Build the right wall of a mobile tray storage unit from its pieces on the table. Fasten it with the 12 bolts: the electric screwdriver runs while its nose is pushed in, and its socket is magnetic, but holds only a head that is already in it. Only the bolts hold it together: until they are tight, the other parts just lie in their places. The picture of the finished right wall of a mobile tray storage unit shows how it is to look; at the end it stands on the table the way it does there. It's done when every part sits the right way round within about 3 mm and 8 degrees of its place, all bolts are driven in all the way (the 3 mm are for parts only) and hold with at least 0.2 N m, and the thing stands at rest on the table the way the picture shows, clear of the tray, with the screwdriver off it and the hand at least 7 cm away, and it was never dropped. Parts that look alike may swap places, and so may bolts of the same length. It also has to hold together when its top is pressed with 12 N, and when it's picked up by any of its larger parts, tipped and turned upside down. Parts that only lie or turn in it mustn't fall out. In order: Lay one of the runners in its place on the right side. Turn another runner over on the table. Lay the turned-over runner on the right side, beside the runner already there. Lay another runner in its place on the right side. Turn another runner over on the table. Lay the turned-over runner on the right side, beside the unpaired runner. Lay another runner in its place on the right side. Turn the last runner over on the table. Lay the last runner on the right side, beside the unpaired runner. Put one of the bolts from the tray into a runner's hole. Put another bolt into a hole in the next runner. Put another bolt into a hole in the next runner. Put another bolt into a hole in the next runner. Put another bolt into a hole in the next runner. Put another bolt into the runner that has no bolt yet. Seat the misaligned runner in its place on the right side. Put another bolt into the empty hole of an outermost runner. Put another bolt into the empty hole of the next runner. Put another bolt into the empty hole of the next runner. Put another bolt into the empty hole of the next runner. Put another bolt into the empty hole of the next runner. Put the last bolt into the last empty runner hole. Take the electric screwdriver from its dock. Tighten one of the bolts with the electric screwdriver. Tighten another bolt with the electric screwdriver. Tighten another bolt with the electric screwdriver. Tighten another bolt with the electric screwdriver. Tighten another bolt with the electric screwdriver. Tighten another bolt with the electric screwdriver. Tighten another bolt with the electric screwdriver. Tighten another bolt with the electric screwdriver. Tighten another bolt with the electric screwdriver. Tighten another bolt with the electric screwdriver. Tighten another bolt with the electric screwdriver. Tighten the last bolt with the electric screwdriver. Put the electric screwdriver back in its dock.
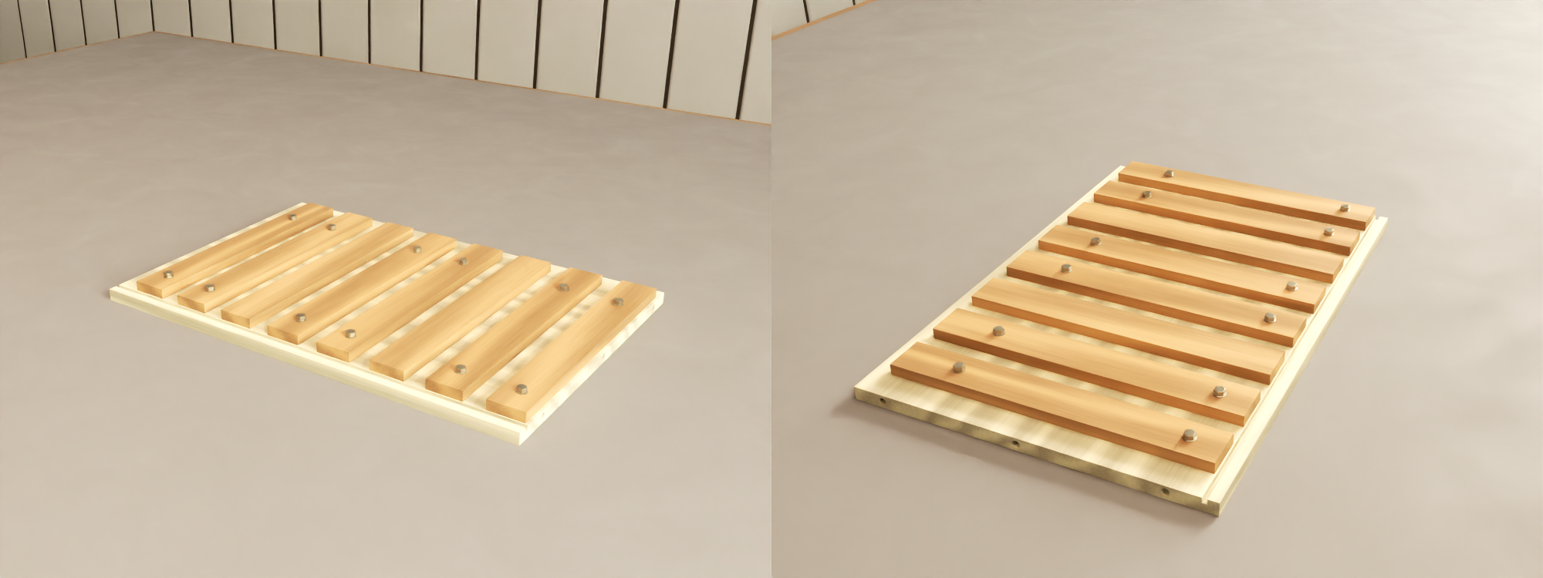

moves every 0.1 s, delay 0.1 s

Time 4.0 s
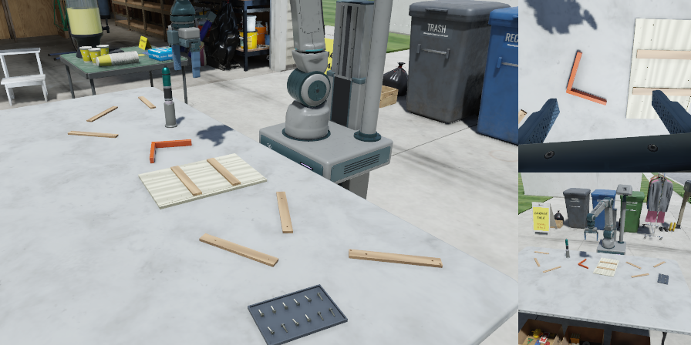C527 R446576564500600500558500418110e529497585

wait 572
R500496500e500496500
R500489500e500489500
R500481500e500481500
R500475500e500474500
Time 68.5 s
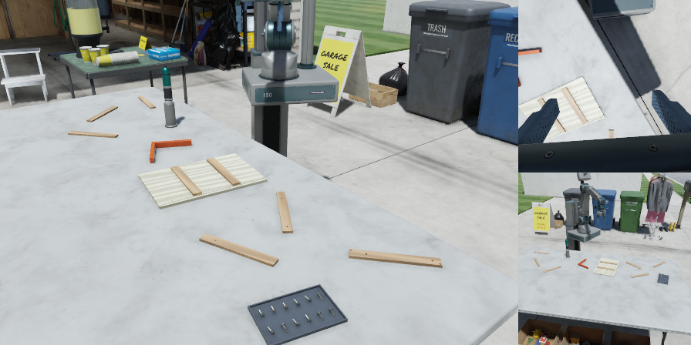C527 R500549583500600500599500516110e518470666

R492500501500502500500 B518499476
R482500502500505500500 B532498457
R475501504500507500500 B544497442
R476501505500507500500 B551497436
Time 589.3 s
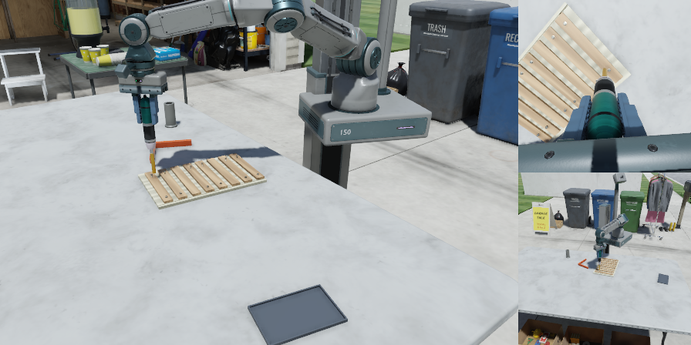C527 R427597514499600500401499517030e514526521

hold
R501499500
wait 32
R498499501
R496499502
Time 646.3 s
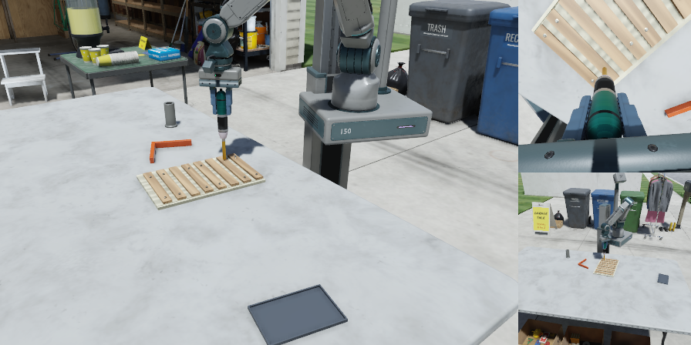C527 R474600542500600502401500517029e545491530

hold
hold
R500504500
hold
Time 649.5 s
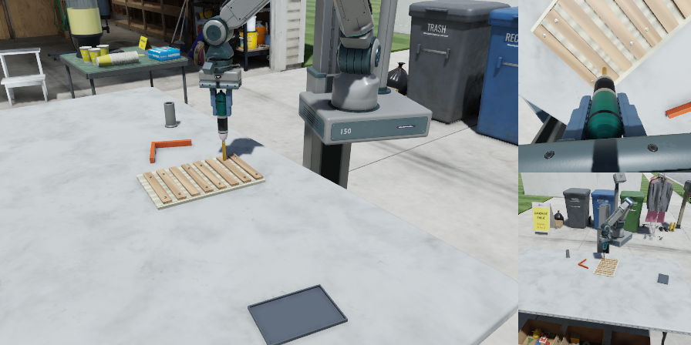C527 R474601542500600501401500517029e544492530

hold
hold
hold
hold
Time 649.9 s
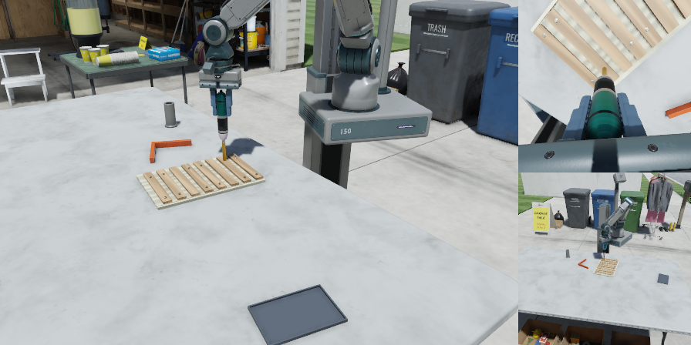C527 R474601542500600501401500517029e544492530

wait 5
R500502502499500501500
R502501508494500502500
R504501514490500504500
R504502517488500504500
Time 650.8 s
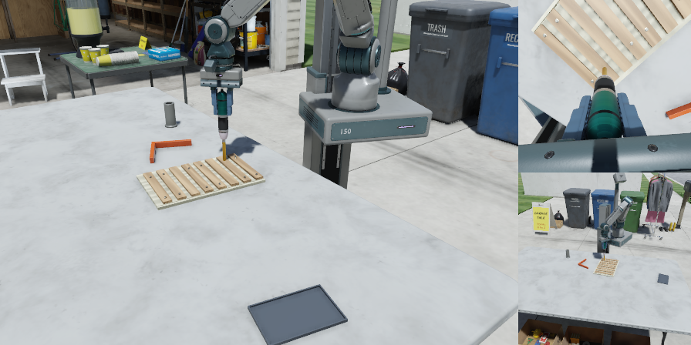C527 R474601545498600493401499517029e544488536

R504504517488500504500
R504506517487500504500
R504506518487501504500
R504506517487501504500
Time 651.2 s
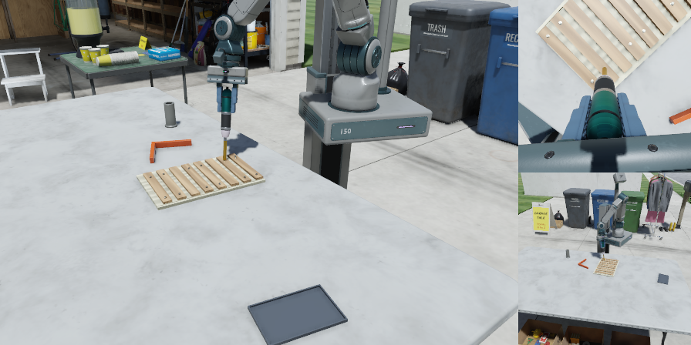C527 R476602552492596473402497517029e540483551

R504507516489500504500
R504507514491500503500
R503505511494500502500
R502503507497500502500
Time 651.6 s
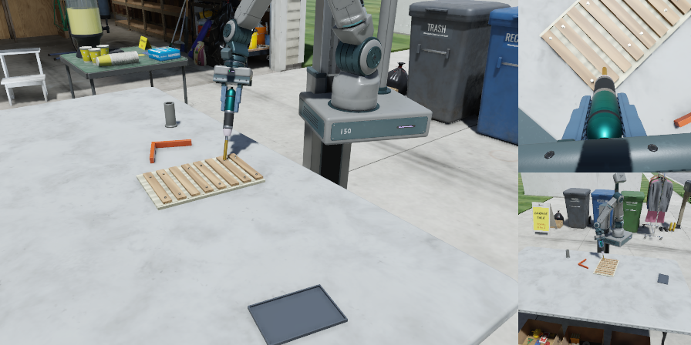C527 R478604558488590458402495518029e535483559

R501500505
R501497504
R501494502502500500500
R501490498503500499500
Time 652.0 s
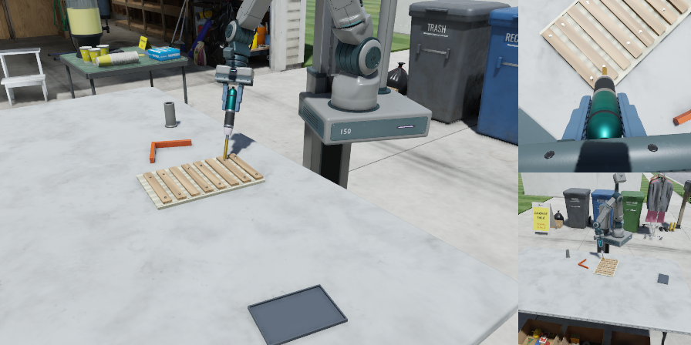C527 R478603559487590459402494518029e536482560

R501488493508500497500
R501486486515500495500
R501486479521501494500
R501488475524500494500
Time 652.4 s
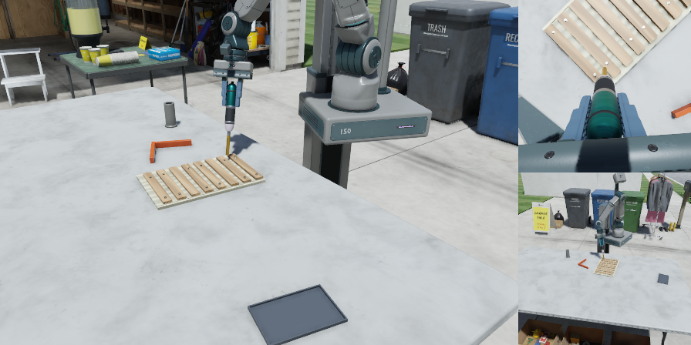C527 R479598554493597477402497518029e545480553

R500492476521500494500
R499497482515500496500
R500501490509500498500
R500501496504500499500
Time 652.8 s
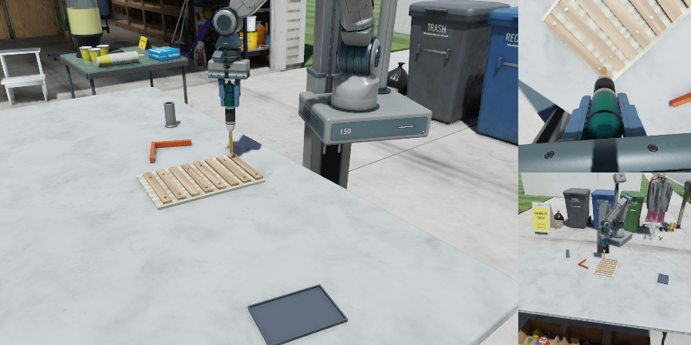C527 R479596547499600501401499517029e549485539

hold
hold
hold
hold
hold
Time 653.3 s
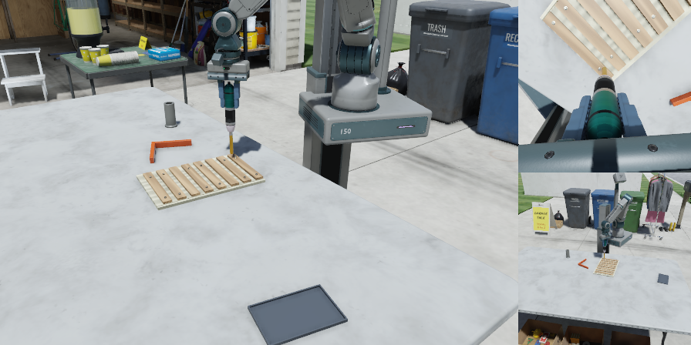C527 R479597547500600502401500517029e549485538

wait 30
R501499500
R503500500
R506500501
R507501501
R506501501
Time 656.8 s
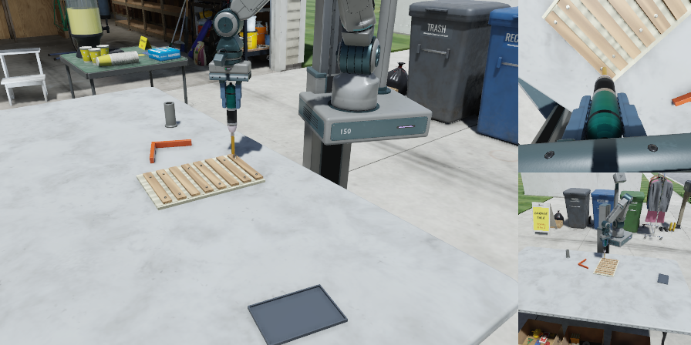C527 R481597547500600502401500517029e550484539

R504502500
R501502500
R500504500
R500505500
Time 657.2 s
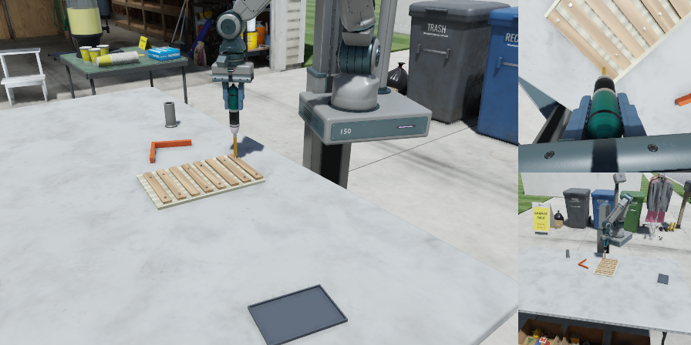C527 R482599547500600502401499517029e550485538

R500506500
R500507501
R500506500
hold
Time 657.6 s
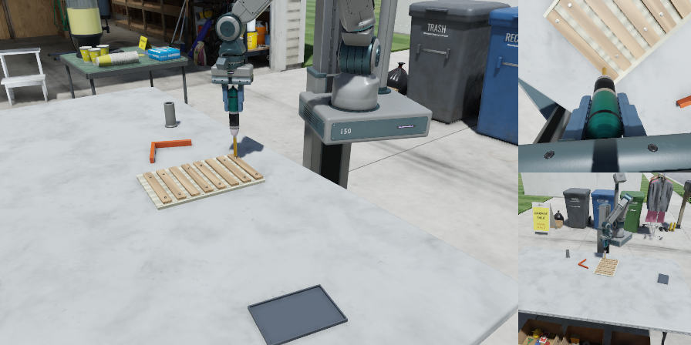C527 R482600547500600501401500517029e549485538

R500504500
hold
hold
R501503500
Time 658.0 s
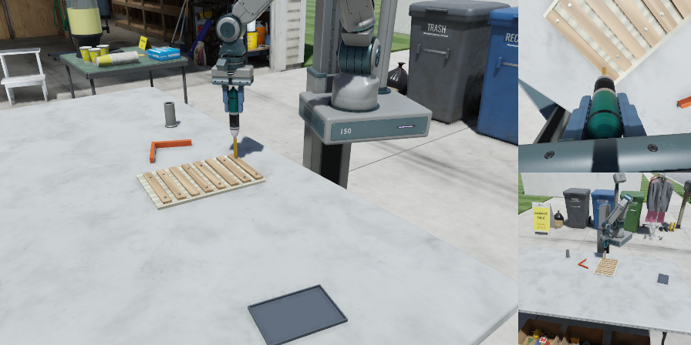C527 R482600547500600501401500517029e549485538

hold
R500503500
hold
R500504500
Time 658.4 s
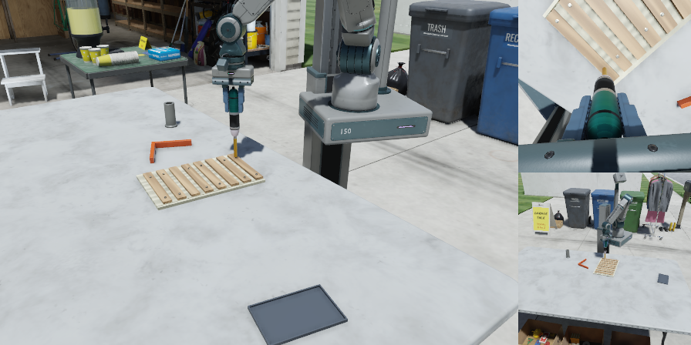C527 R482600547500600501401500517029e549485538

hold
hold
hold
hold
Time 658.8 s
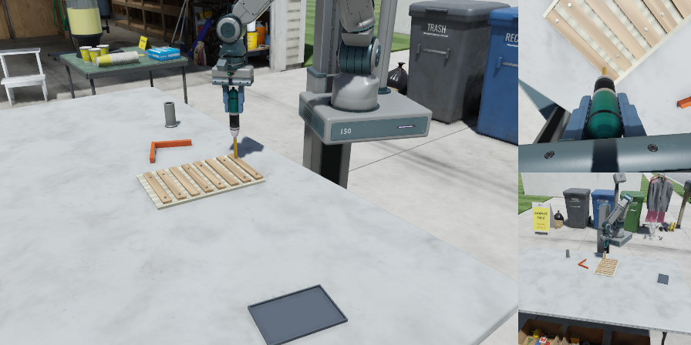C527 R482600547500600501401500517029e549485538

hold
hold
hold
hold
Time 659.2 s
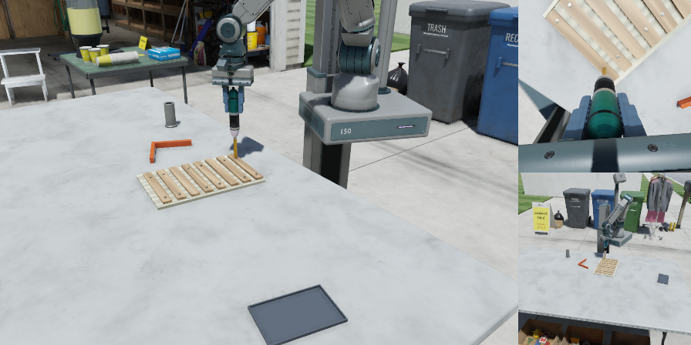C527 R482600547500600501401500517029e549485538

R500504500
hold
hold
hold
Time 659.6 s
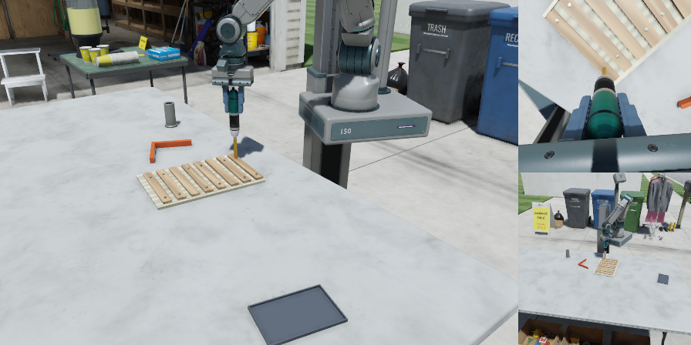C527 R482601547500600501401500517029e549486538

hold
hold
R500504500
hold
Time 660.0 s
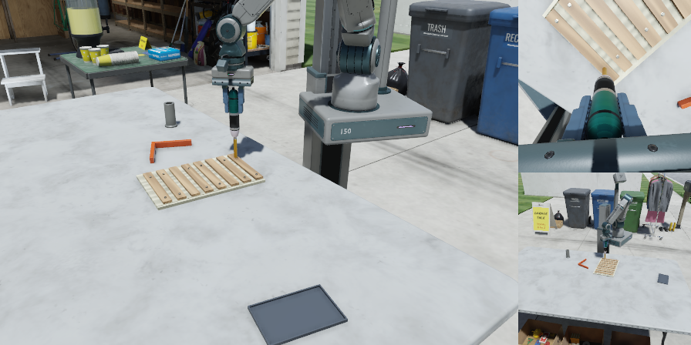C527 R482601547500600501401500517029e549486537

hold
hold
hold
hold
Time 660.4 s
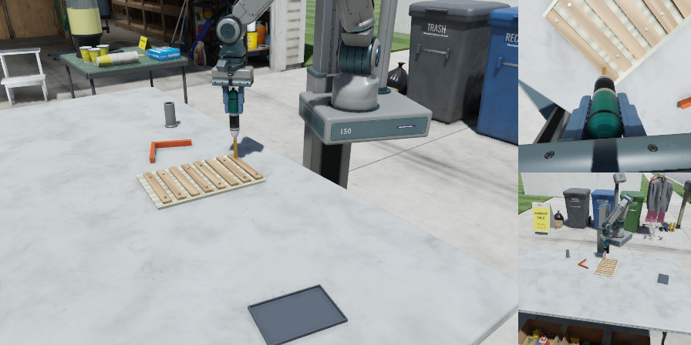C527 R482601547500600501401500517029e549486537

hold
hold
hold
hold
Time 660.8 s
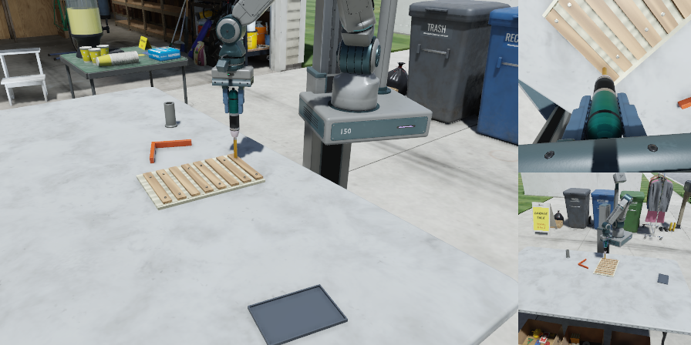C527 R482601547500600502401500517029e549486537

R500504500
hold
hold
hold
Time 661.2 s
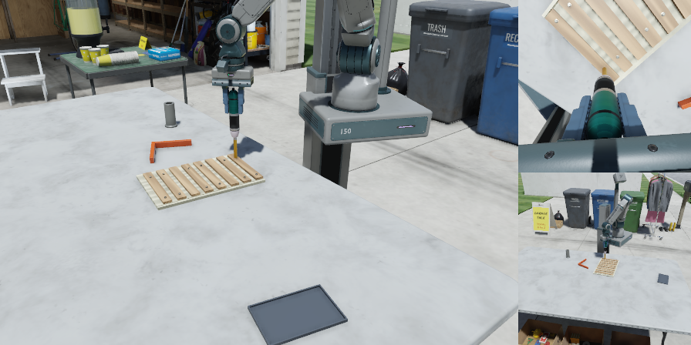C527 R482601547500600502401500517029e548486537

hold
hold
hold
hold
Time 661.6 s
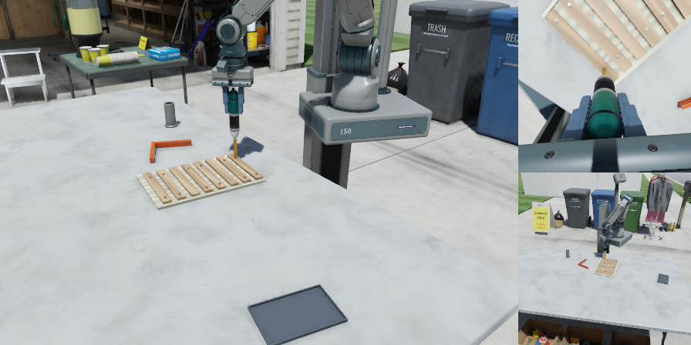C527 R482601547500600502401500517029e548486537

hold
hold
hold
hold
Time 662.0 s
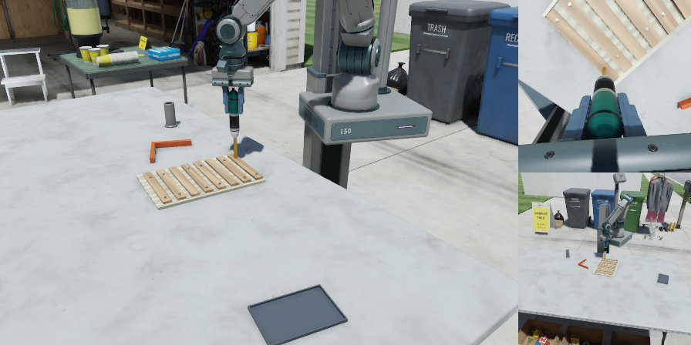C527 R482601547500600501401500516029e548486537

hold
hold
hold
hold
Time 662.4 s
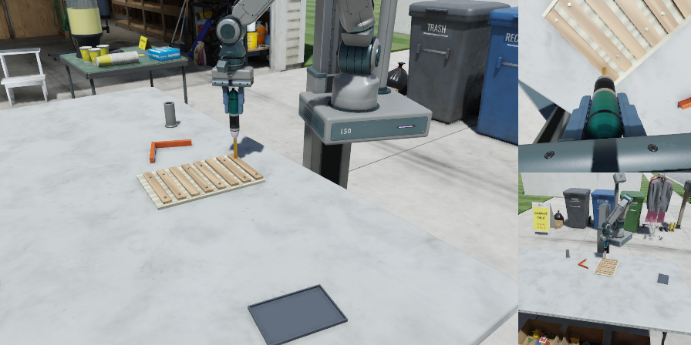C527 R482601547500600502401500517029e548486537

hold
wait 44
R497503504497500498500
R493502509494500495500
R490502513490499493500
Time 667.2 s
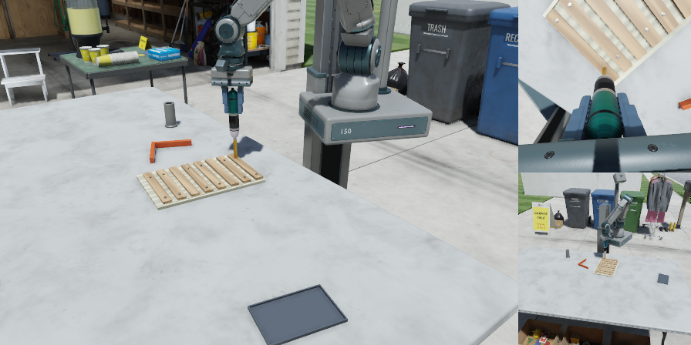C527 R481601548504600497402504517029e545486539

R488504515489499492500
R488506516489500492500
R487507516490500492500
R488508515490500492500
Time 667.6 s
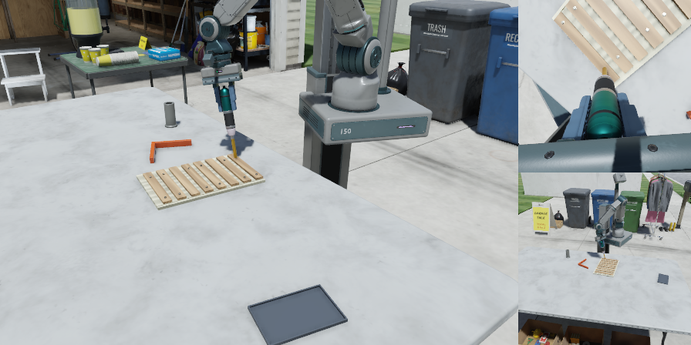C527 R476602555517596480403520514029e531490546

R488509515490501492500
R490508512492501493500
R492507509495500495500
R495503506498500498500
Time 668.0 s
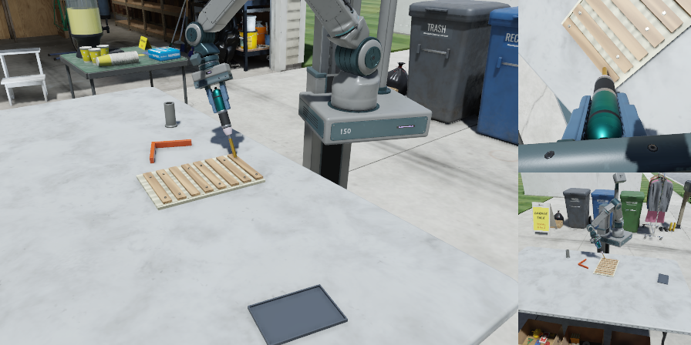C527 R472604559528590466406534511029e518497551

R497500504
R498496503501500501500
R498493503
R500487500503500503500
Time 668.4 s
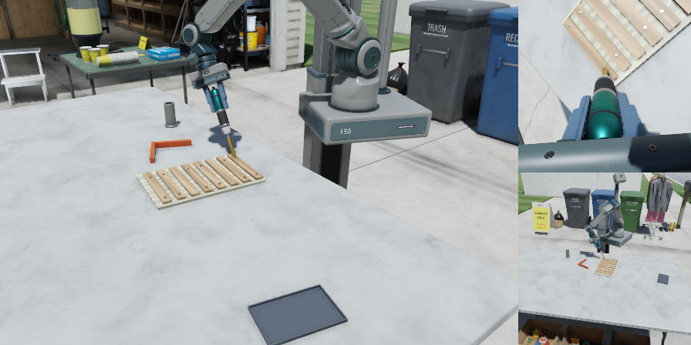C527 R470603561528590466406534511029e517497552

R503482497509499508500
R508478490515499512500
R511477487519500515500
R506478492519500515500
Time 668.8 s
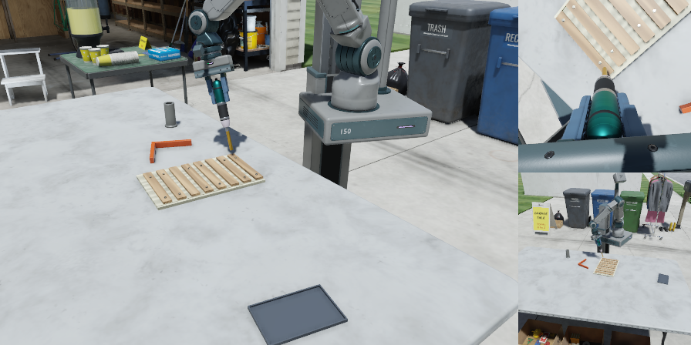C527 R473595558513598485402516515029e534487547

R498481502517501513500
R485485517511501509500
R475488530
R469488540
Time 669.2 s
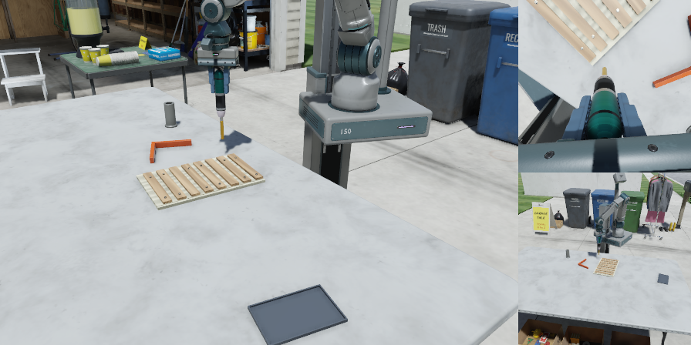C527 R468588564500600501401499517029e541485546

R466488543500500500500
R466489544
R465489544
R465489544
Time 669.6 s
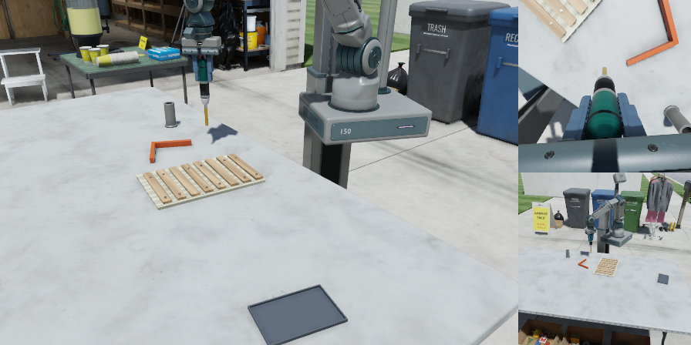C527 R453584582500600501401500517029e528490551

R466488544
R466488544
R466488545
R466488544
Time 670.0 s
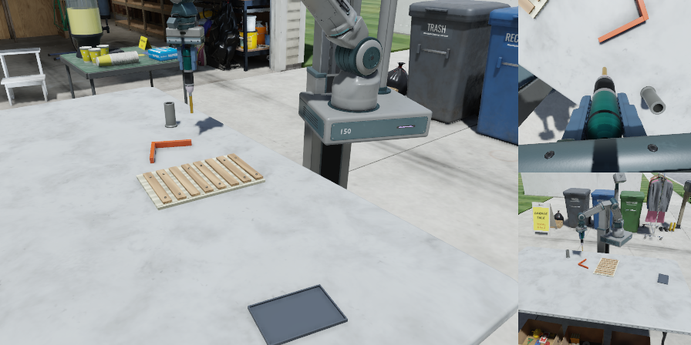C527 R439579600500600501401500517029e514497560

R466488543
R466489543
R467490544
R470496539
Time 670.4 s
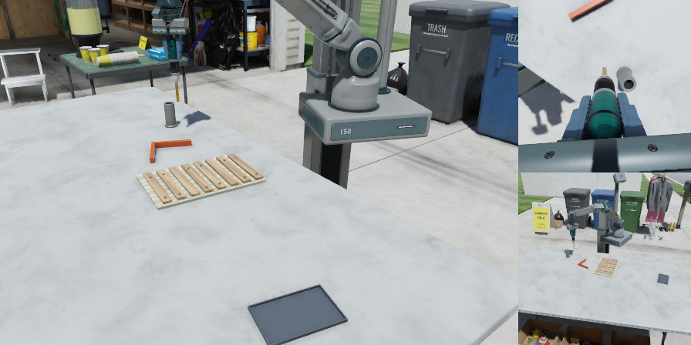C527 R425575618500600501401500517029e500508575

R474503533
R482509521
R491511509
R498507502
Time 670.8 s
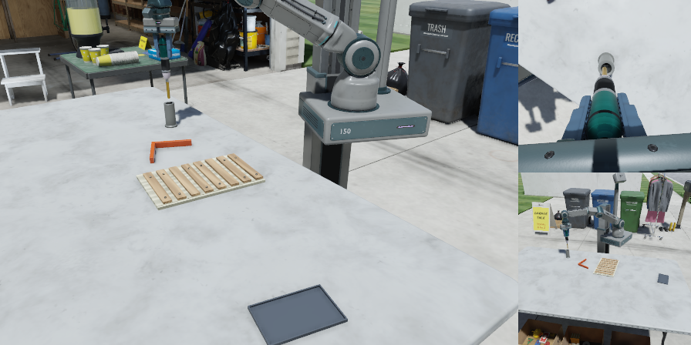C527 R417578628500600501401500517029e494518586

hold
hold
hold
hold
hold
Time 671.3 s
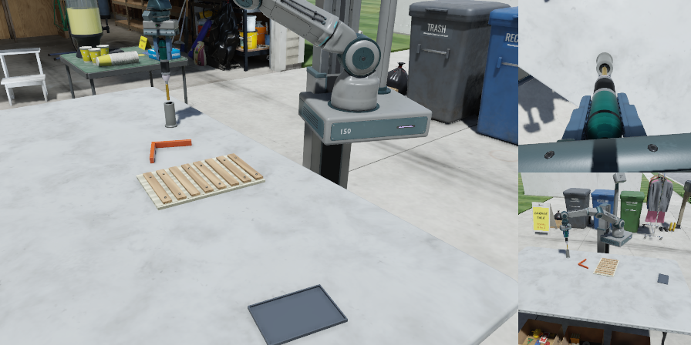C527 R417579628500600501401499517029e494518585

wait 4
R501501500
R501506501
R500512501
R500518502
R501523501
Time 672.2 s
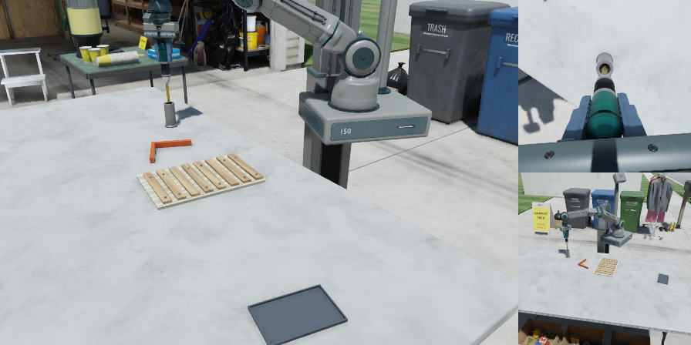C527 R417582629500600501401499517029e493519585

R501524501501500500500
R501525501
R500525501
R500523500
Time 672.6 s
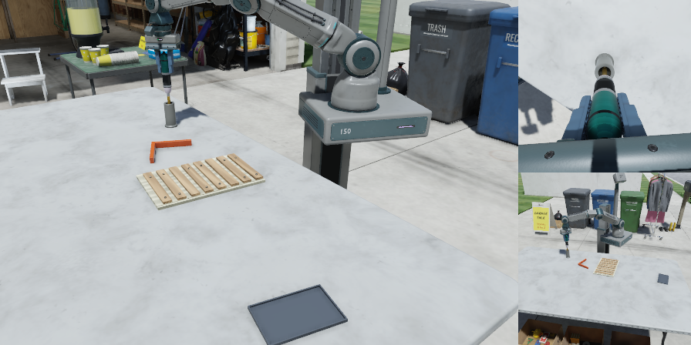C527 R417593629500600502401499517029e491522584

R500516499e496508497
R501510499
R501507500
R501506499
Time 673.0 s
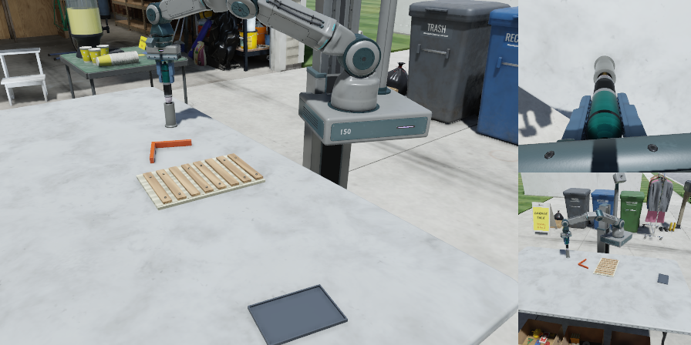C527 R417600629500600502401499517029e490525583

R501506499
R500504499
hold
hold
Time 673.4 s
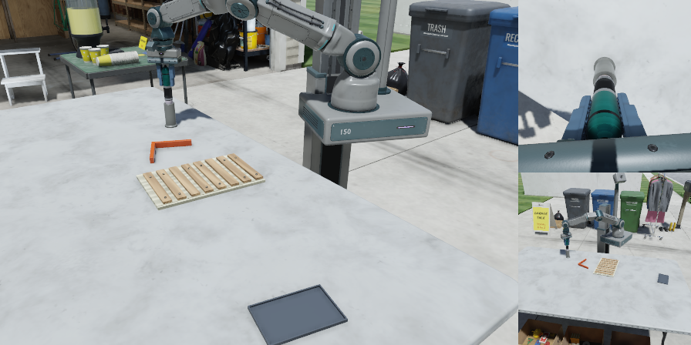C527 R417603629499600502401499517029e490526582

R501499500
hold
hold
hold
R501501500
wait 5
R501502500500500499517
hold
